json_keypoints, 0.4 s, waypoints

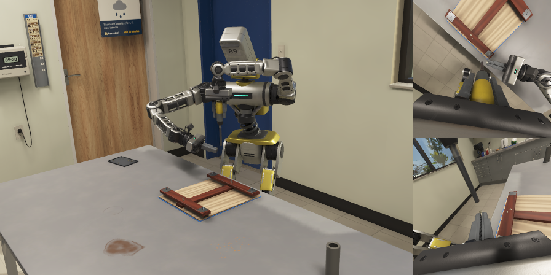R 433 -32 905, -1 96 -28, 100 -2 -9, 2. L 432 1 1073, 1 0 -100, 0 -100 0, 34. Base. Camera 2179 682 1529, -88 -38 -29, -38 92 -5
{"right": {"points": [434.2, -146.7, 938.6, 422.5, -31.4, 905.7, 444.1, -31.8, 903.6]}, "left": {"points": [431.1, 1.2, 1193.3, 432.2, -25.9, 1073.3, 432.2, 28.3, 1073.3]}, "base": [0.0, 0.0, 0.000]}

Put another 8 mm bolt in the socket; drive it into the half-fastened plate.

{"right": {"points": [437.0, -125.4, 937.0, 426.7, -8.7, 909.3, 446.7, -8.7, 909.2]}, "left": {"points": [431.1, 1.2, 1194.1, 432.1, -8.9, 1074.1, 432.1, 11.2, 1074.1]}}
